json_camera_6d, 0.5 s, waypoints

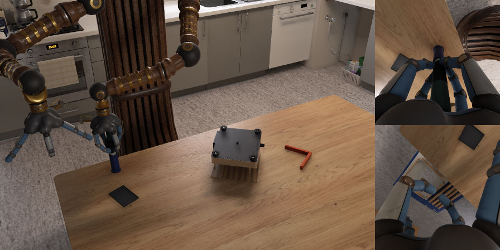R -504 98 1379, 4 85 52, 43 45 -78, 16, tips 0 -18 163, 146 0 157, 0 17 163, -144 0 160. L -349 103 1688, 6 86 51, -64 -36 67, 24, tips 0 21 177, 14 -10 176, -15 -23 177, -26 14 176. Base. Camera 1832, -4 -86 -51
{"right": {"position": [-0.504, 0.098, 1.379], "rotation": [0.903, -0.251, 0.348, 0.427, 0.455, -0.782], "gripper": 0.016, "thumb": [0.000, -0.018, 0.163], "index": [0.146, 0.000, 0.157], "middle": [0.000, 0.017, 0.163], "ring": [-0.144, 0.000, 0.160]}, "left": {"position": [-0.349, 0.103, 1.688], "rotation": [-0.763, 0.368, -0.531, -0.644, -0.363, 0.673], "gripper": 0.024, "thumb": [0.000, 0.021, 0.177], "index": [0.014, -0.010, 0.176], "middle": [-0.015, -0.023, 0.177], "ring": [-0.026, 0.014, 0.176]}, "base": [0.000, 0.000, 0.000]}

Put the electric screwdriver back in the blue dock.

{"right": {"position": [-0.504, 0.099, 1.378], "rotation": [0.903, -0.261, 0.341, 0.427, 0.452, -0.783], "gripper": 0.015, "thumb": [0.000, -0.017, 0.162], "index": [0.146, 0.000, 0.157], "middle": [0.000, 0.017, 0.163], "ring": [-0.146, 0.000, 0.157]}, "left": {"position": [-0.349, 0.103, 1.688], "rotation": [-0.763, 0.373, -0.528, -0.644, -0.359, 0.676], "gripper": 0.061, "thumb": [0.000, 0.041, 0.178], "index": [0.040, -0.002, 0.178], "middle": [-0.003, -0.042, 0.178], "ring": [-0.046, 0.002, 0.178]}, "base": [0.000, 0.000, 0.000]}
